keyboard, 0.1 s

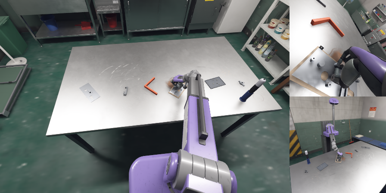R 263 887 724, 8 99 7, -78 1 62, 1, tips 18 32 104, 19 63 104, 7 33 70, -7 29 65, -17 31 57. Base. Head -6 55. Camera 894, 0 82 57, 100 0 0

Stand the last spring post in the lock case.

> z7 thumb 0 -2 0 middle 0 0 1 ring -1 1 4 little 0 0 -3
